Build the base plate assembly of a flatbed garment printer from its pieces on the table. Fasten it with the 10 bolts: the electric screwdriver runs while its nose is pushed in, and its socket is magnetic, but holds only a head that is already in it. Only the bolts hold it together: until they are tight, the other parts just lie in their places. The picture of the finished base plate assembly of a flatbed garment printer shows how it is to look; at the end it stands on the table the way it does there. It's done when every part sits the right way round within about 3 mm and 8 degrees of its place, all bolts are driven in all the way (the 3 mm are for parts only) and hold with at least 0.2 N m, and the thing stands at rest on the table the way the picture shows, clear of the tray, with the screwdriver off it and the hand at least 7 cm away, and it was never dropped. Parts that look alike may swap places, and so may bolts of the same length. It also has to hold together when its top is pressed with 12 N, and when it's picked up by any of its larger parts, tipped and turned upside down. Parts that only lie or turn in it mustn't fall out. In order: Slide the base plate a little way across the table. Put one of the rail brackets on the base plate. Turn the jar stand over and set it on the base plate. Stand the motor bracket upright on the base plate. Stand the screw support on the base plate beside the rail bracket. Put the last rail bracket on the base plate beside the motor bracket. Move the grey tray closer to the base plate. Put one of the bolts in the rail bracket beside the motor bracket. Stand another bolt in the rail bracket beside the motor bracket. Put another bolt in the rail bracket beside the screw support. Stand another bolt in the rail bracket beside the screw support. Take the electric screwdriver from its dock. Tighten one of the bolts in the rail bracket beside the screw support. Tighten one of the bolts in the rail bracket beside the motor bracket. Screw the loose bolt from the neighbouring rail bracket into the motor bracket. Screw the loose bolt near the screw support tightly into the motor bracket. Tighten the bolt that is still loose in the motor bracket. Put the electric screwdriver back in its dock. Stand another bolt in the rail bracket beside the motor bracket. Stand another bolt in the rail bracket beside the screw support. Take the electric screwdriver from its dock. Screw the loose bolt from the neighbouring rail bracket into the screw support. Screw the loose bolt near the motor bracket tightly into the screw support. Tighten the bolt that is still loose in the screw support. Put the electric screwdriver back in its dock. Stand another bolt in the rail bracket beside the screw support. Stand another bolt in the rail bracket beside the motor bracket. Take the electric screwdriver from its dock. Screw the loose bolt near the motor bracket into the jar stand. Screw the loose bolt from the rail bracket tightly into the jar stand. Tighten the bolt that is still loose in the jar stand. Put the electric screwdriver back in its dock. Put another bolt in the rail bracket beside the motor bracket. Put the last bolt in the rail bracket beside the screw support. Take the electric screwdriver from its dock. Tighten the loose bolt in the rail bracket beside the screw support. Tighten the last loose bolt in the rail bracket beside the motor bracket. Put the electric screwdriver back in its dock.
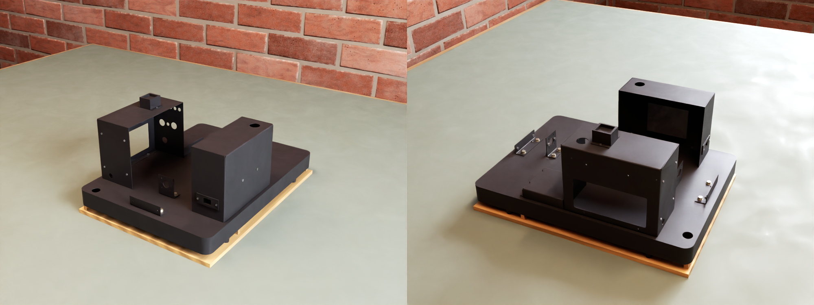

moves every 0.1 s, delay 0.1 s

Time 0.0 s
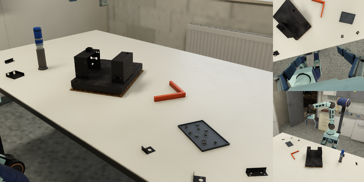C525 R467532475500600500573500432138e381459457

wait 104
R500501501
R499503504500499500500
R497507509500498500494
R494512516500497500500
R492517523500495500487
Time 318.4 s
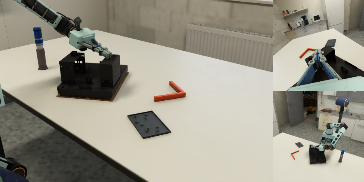C525 R474589531574527438436500423000e364516537

hold
R500500500
hold
hold
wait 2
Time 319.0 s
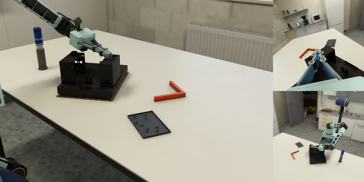C525 R474590531574527438436500423000e364516537

R499499501
R498499501500501500500
R499499501
R500500500500500500514
R500500500500500500513
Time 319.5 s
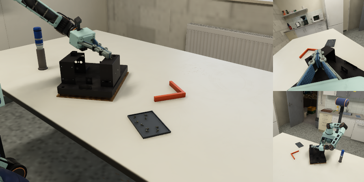C525 R474589531574527438436501424006e364516537

hold
hold
hold
R500500499
R501499498
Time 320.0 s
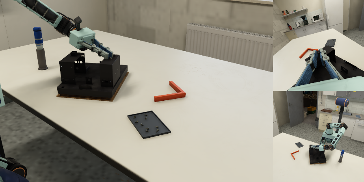C525 R474589531574527438435501424013e364516537

R503499497
R504499497
hold
hold
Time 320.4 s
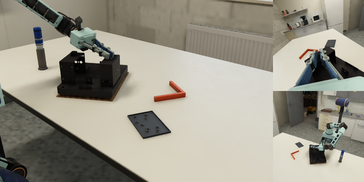C525 R475589530574527438435501424013e365516537

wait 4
R500499501
hold
hold
hold
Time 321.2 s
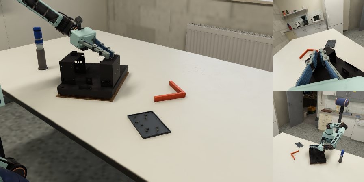C525 R475589530574527438435501424013e365516537

hold
hold
R500501500
R500502500
R500504500
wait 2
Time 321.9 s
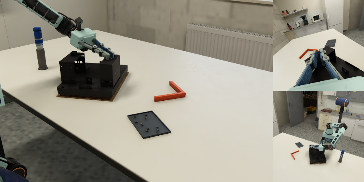C525 R475590530574527438435501424013e365517537

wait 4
R500501500500500500487
hold
hold
hold
